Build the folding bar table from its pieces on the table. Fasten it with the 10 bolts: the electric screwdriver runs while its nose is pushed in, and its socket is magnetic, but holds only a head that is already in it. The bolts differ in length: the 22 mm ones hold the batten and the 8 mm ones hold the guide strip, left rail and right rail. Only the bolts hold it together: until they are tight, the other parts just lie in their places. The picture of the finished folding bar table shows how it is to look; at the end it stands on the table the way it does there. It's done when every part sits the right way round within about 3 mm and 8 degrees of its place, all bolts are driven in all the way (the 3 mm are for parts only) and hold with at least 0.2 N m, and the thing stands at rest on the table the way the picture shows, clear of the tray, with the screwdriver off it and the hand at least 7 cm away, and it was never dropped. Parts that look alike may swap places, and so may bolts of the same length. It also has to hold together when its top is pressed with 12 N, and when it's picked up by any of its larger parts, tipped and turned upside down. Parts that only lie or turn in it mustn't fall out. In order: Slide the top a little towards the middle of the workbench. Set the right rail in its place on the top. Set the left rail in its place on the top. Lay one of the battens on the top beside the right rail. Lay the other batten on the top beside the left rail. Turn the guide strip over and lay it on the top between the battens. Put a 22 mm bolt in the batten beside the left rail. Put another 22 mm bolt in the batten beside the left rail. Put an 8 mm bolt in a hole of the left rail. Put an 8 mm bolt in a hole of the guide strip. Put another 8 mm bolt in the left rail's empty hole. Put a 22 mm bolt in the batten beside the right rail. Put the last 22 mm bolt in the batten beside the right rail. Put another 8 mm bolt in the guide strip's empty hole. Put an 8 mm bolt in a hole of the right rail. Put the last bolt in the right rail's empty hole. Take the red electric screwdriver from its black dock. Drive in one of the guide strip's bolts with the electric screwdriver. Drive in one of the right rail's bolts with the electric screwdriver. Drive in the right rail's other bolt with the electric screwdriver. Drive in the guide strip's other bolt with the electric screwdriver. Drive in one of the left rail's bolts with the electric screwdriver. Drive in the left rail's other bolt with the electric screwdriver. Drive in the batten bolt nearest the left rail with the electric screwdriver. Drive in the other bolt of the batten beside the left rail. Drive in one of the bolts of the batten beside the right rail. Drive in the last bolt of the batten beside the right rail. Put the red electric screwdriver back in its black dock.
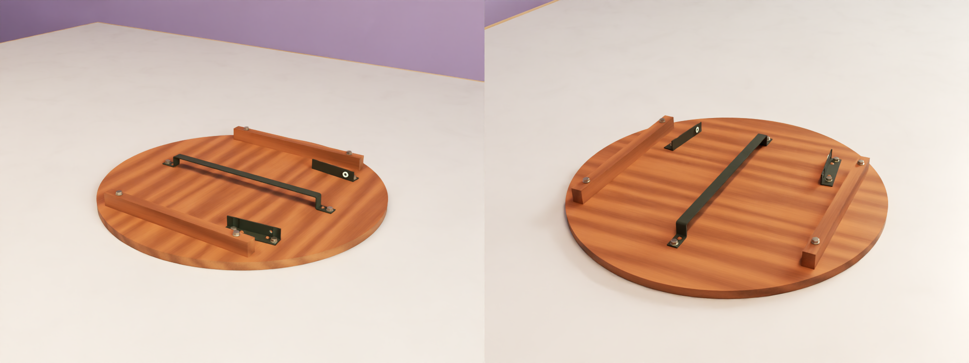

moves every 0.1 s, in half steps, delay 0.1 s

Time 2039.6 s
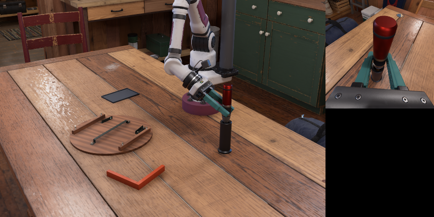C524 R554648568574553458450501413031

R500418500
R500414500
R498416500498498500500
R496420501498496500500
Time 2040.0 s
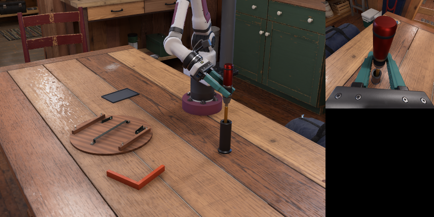C524 R554630568573553458450500413031

R488442508497486506500
R478474520493470515500
R466504532490456521500
R452528540489448525500
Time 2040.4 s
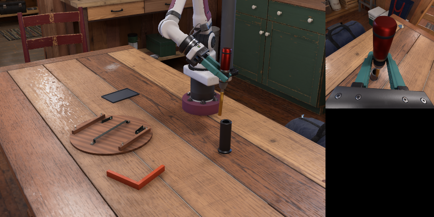C524 R551620571575558467465493407031

R441544546492444523500
R432552551496442522500
R427550554498442520500
R423546557499444516500
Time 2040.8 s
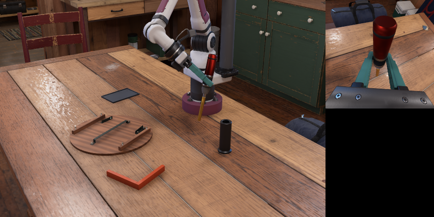C524 R537630582572569495508485401030

R418540560502446513500
R416536560504450511500
R414534558507452507500
R416532558509454506500
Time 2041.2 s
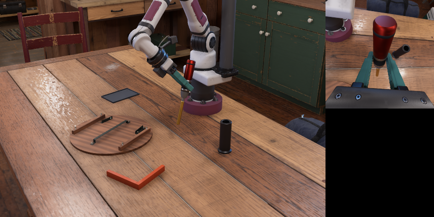C524 R519638595563575522545488412030

R415524556511456504500
R411518555512456500500
R408514557514458499500
R408510557516462499500
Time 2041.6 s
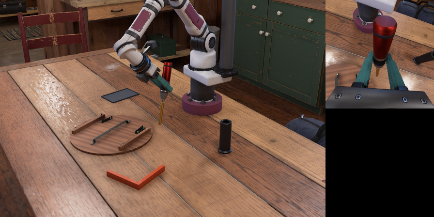C524 R500643607551573546571494430030

R410506557517464497500
R413504555519464495500
R415504556521466494500
R417502554521470494500
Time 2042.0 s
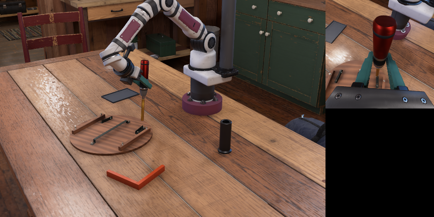C524 R480644619538564567587500451030

R426500548518474493500
R445500537515480495500
R465502524511488496500
R486502510
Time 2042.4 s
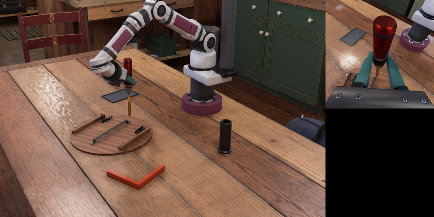C524 R466644628529554579594501465030

hold
R500500500
hold
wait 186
R500508498500502500500
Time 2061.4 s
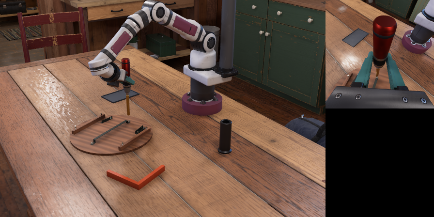C524 R465644629528553580594500466030

R503522496500506500500
R503526496
R502520498500502500500
R502510498500502500500
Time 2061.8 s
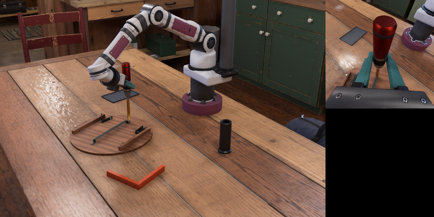C524 R466649628531552579593500464030

hold
R500500500
hold
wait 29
R498498500500502500500
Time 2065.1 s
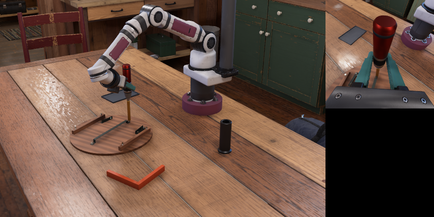C524 R466650628531553579593500463030

R498498500500504500500
hold
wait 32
R500500498
R500502498
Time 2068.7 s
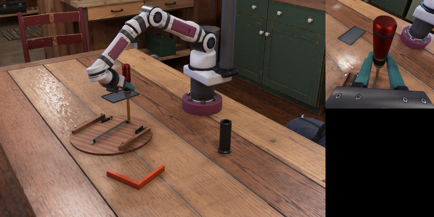C524 R466649628533553579592500462030

R498504500
R498504500
R500506500
R500506500
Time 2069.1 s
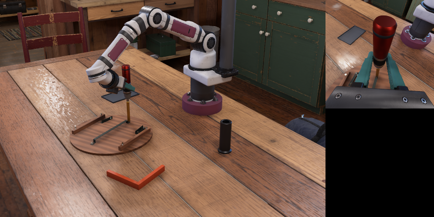C524 R465650628533553579592500461030

R500506500
R500506500
R500506500
R500506500
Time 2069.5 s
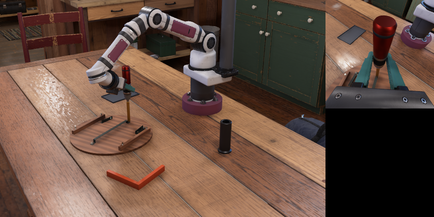C524 R465651628533552579592500462030

hold
hold
R500506500
hold
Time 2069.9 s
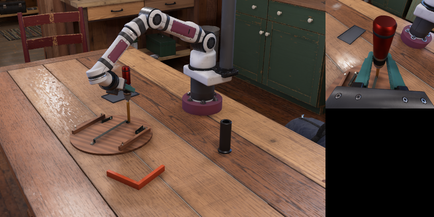C524 R465651628533552579592500462030

hold
hold
R500504500
hold
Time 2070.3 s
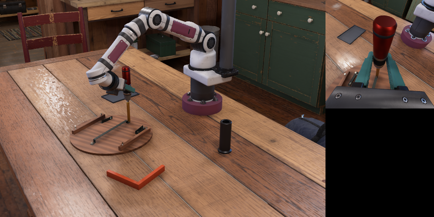C524 R465652628533552579592500462030

hold
hold
hold
hold
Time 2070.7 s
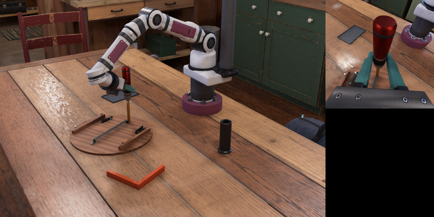C524 R465652628533552579592500462030

hold
hold
hold
hold
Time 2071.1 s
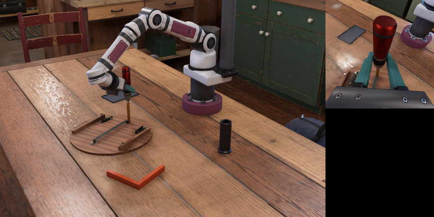C524 R465652628533552579592500462030

hold
hold
hold
hold
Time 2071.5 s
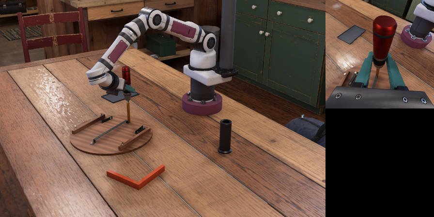C524 R465652628533552579592500462030

hold
hold
hold
hold
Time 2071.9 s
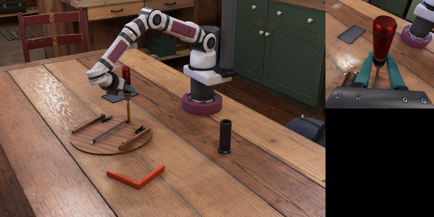C524 R465652628533552579592500462030

hold
hold
hold
hold
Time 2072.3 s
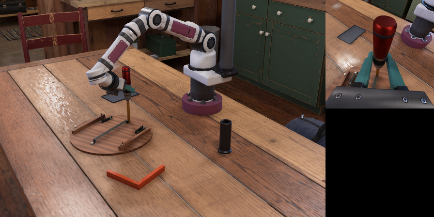C524 R465652628533552579592500462030

hold
hold
hold
hold
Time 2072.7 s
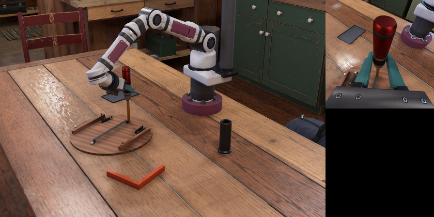C524 R465652628533552579592500462030

hold
hold
hold
hold
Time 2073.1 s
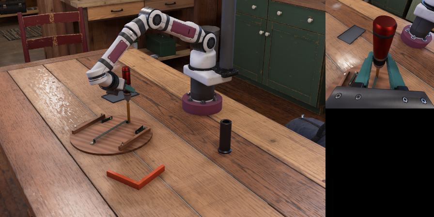C524 R465652628533552579592500462030

hold
hold
hold
hold
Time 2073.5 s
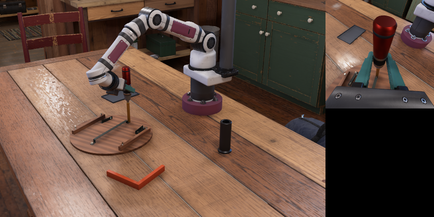C524 R465652628533552579592500462030

hold
hold
hold
hold
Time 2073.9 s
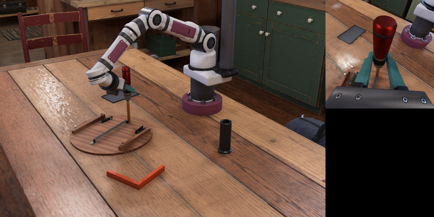C524 R465652628533552579592500462030

R500504500
hold
hold
R500504500
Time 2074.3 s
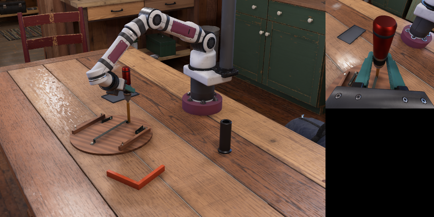C524 R465652628533552579592500462030

hold
hold
R500504500
hold
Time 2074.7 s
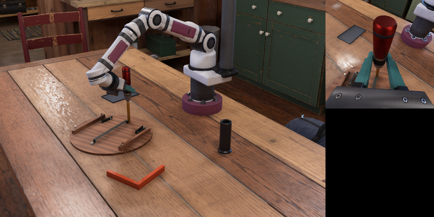C524 R466652628533552579592500462030

hold
hold
hold
R500506500
R498506500
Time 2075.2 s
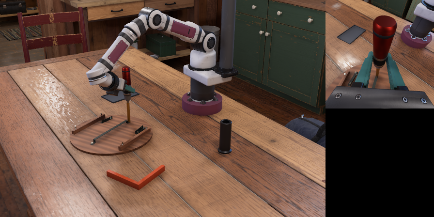C524 R466652628533552579592500462030

hold
hold
hold
hold
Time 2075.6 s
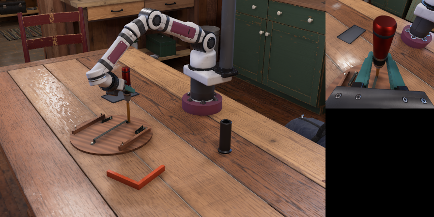C524 R465652628533552579592500462030

hold
hold
hold
hold
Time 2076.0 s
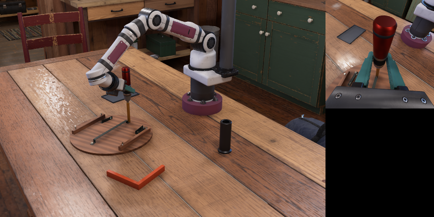C524 R465652628533552579592500462030

hold
hold
hold
hold
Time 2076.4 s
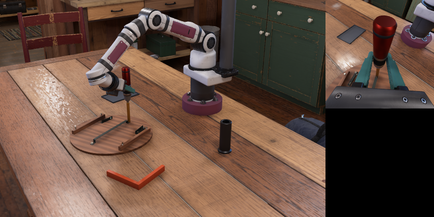C524 R465652628533552579592500462030

hold
hold
hold
R500506502
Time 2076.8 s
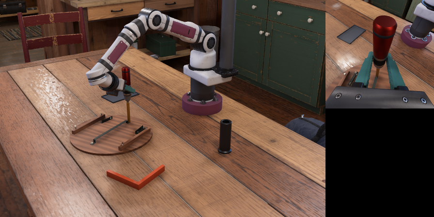C524 R465652628533552579592500462030

hold
hold
hold
hold
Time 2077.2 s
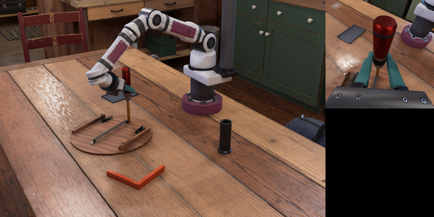C524 R465652628533552579592500461030

hold
hold
hold
hold
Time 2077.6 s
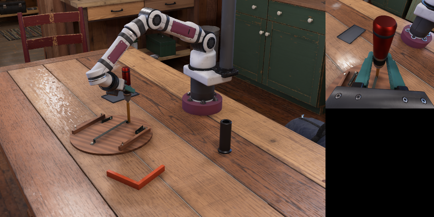C524 R465652628533552579592500461030

hold
hold
hold
hold
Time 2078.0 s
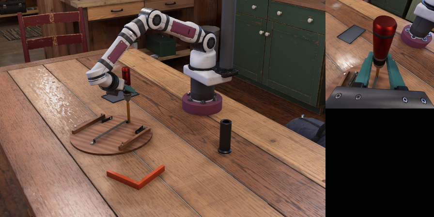C524 R465652628533552579592500461030

R498506500
R498502500
R500498500
hold
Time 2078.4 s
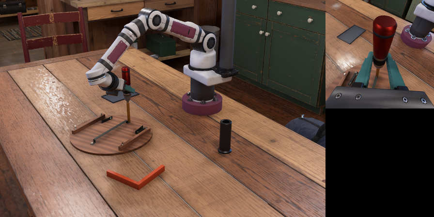C524 R465652628533552579592500461030

hold
R500506500
R500510500
hold
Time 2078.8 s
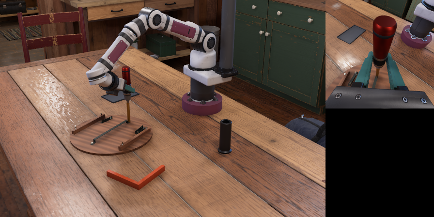C524 R465652628533552579592500461030

hold
R500508500
hold
hold
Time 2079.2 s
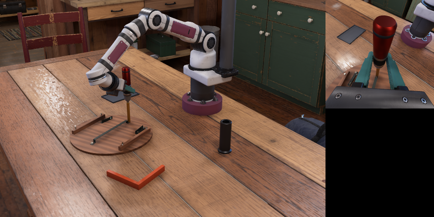C524 R465652628533552579592500461030

hold
hold
hold
hold
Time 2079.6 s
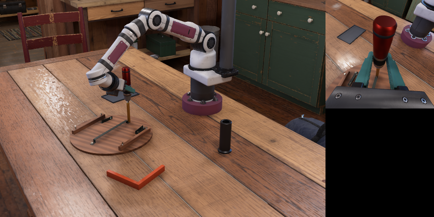C524 R465652628533552579592500461030

hold
hold
hold
hold
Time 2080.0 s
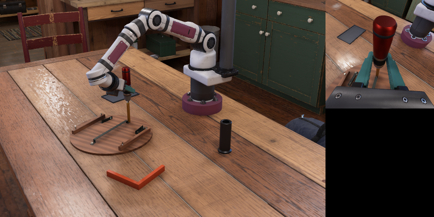C524 R465652628533552579592500461030

hold
hold
hold
hold
hold
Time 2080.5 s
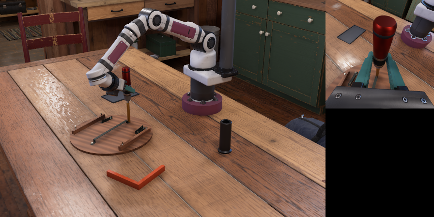C524 R465652628533552579592500461030

hold
hold
hold
hold
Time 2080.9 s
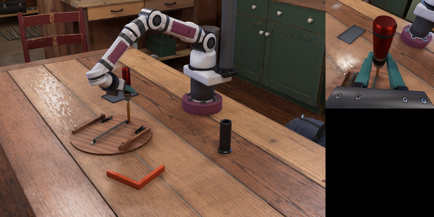C524 R465652628533552579592500461030

hold
hold
hold
hold
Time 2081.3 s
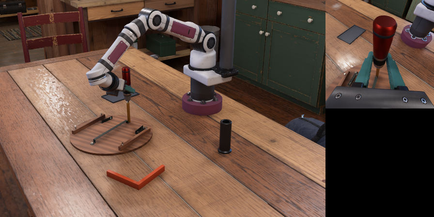C524 R465652628533552579592500461030

hold
hold
R500504500
R500498500
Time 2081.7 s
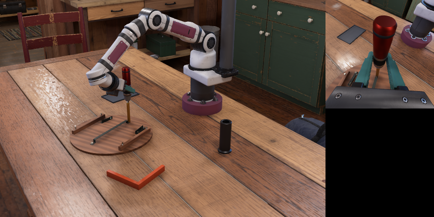C524 R465652628533552579592500462030

R500496500
hold
R500506500
R500512500
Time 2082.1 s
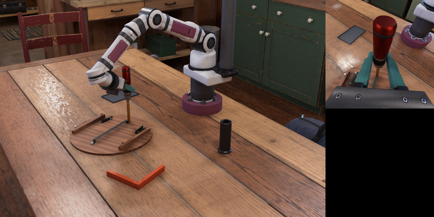C524 R465651628533552579592500462030

R500510500
hold
hold
hold
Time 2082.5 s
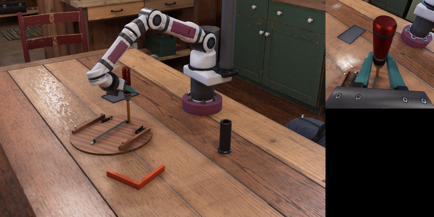C524 R465652628533552579592501462030

hold
hold
hold
hold
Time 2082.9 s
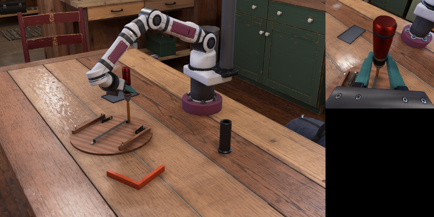C524 R465652628533552579592501462030

hold
hold
hold
hold
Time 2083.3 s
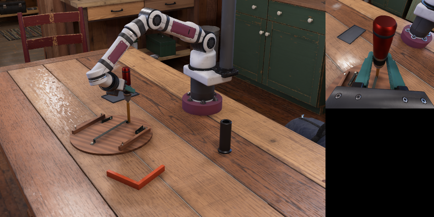C524 R465652628533552579592501462030

hold
hold
hold
hold
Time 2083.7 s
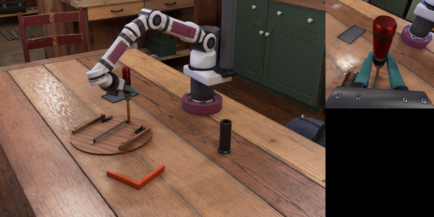C524 R465652628533552579592501462030

hold
hold
hold
hold
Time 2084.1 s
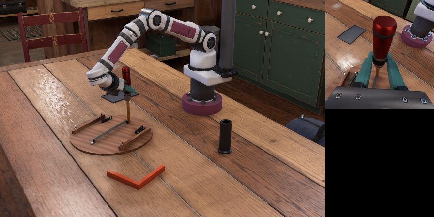C524 R465652628533552579592501462030

hold
hold
hold
hold
hold
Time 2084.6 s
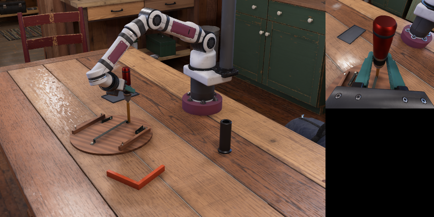C524 R465652628533552579592501462030

hold
hold
hold
hold
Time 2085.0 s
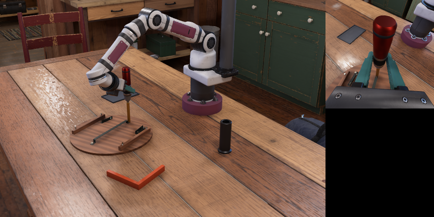C524 R465652628533552579592501462030

hold
hold
hold
hold
